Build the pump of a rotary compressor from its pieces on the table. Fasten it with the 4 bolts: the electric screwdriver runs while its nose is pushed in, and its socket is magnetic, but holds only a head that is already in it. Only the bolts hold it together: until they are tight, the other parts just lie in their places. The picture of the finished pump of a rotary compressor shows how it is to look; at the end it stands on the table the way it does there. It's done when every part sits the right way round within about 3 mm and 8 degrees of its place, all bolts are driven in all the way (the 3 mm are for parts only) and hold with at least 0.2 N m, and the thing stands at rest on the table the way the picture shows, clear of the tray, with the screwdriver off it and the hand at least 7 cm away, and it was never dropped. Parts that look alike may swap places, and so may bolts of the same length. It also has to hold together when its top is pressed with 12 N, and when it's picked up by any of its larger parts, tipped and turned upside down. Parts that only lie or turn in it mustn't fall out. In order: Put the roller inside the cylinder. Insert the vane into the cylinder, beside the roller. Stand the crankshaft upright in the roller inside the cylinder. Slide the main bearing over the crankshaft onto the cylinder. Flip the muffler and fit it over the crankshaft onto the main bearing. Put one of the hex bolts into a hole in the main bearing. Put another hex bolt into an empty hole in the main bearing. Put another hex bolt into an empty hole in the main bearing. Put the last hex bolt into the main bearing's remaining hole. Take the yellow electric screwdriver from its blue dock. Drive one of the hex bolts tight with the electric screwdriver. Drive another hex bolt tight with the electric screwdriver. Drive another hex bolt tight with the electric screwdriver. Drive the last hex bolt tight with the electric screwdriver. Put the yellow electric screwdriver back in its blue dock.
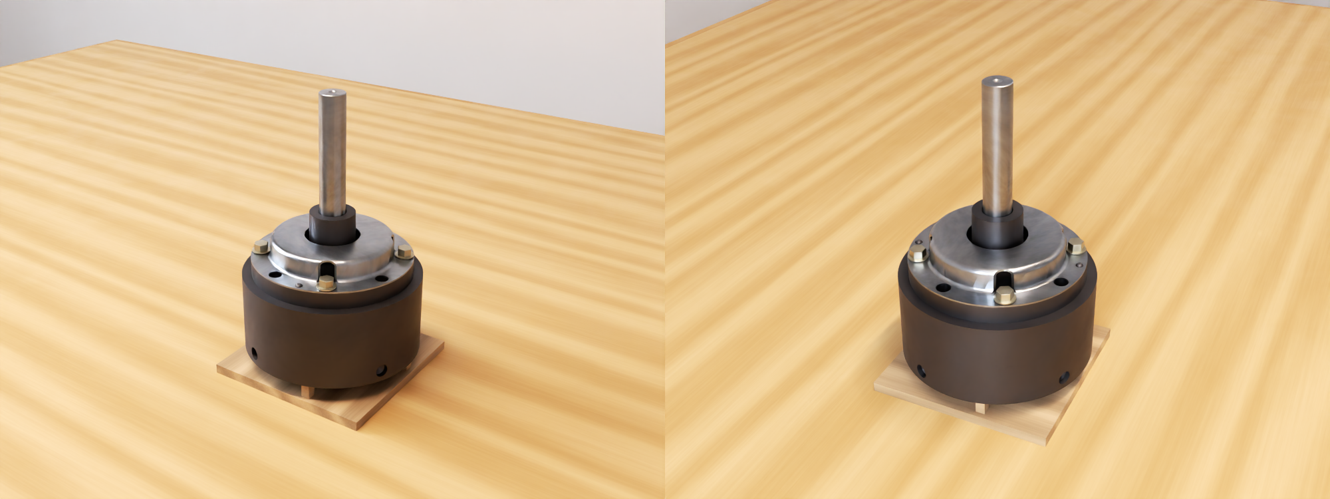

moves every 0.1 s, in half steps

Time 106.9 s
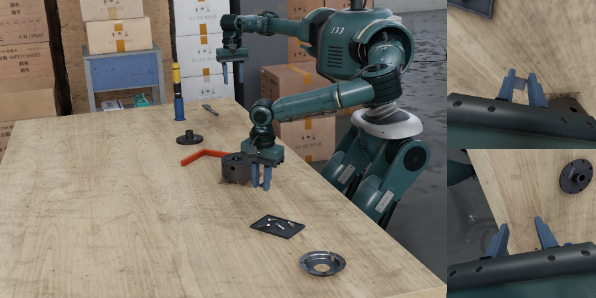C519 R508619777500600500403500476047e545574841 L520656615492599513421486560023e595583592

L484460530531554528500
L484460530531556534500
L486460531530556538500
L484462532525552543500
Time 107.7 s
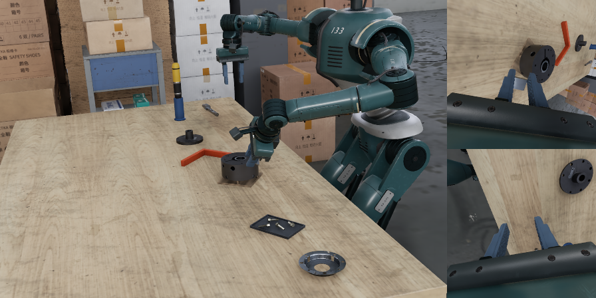C519 R508619777500600500403500476047e545574841 L513641629469572562506436577023e604587590

L477492551518540558500
L479494549515536561500
L480492548515532564500
L480490545514528565500e493538510
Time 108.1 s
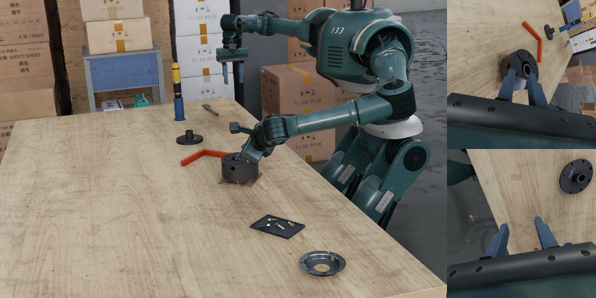C519 R508619777500600500403500476047e545574841 L508639640461547579553441561023e603594592

L479490544512524567500
L477488545512518569500
L479490544512514569500
L480494540511510565500
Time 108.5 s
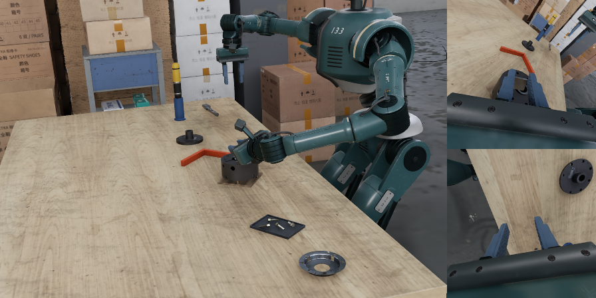C519 R508619777500600500403500476047e545574841 L504636649457522588581467548023e601605595

L484500535508506557500
L490510527505504542500
L494516514503502528500
L497518506503500514500
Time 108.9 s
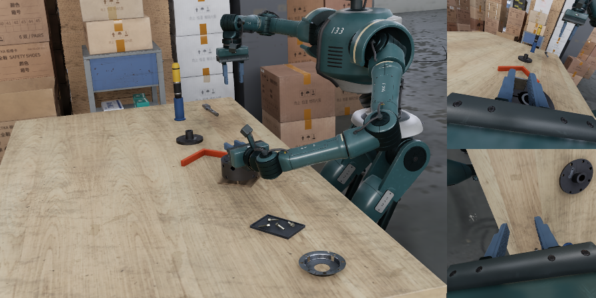C519 R508619777500600500403500476047e545574841 L501638655457500590590498543023e598616601

L499516501
L500508500500500500500
hold
hold
